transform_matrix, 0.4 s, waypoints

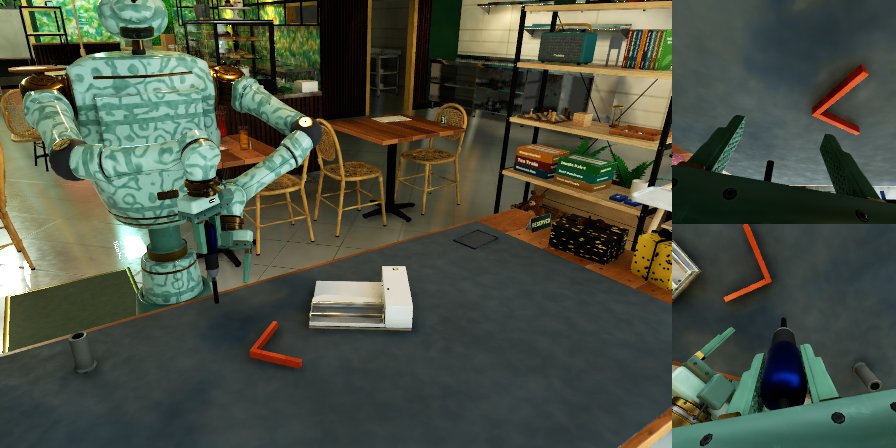R 524 -1 1053, 1 0 -100, 51 -86 0, 35. L 448 56 914, 42 -28 -87, 56 83 1, 80. Base. Camera 1490 -257 1505, -79 48 -39, 52 85 0
right matrix: 0.862 0.507 0.006 0.524 0.507 -0.862 0.001 -0.001 0.006 0.002 -1.000 1.053; gripper: 0.035
left matrix: -0.717 0.558 0.418 0.448 0.485 0.830 -0.276 0.056 -0.501 0.005 -0.865 0.914; gripper: 0.080
base: 0.000 0.000 0.000

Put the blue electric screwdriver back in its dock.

right matrix: 0.887 0.461 0.006 0.520 0.461 -0.888 0.001 -0.011 0.006 0.002 -1.000 1.054; gripper: 0.024
left matrix: -0.711 0.562 0.422 0.448 0.487 0.827 -0.282 0.056 -0.508 0.005 -0.861 0.914
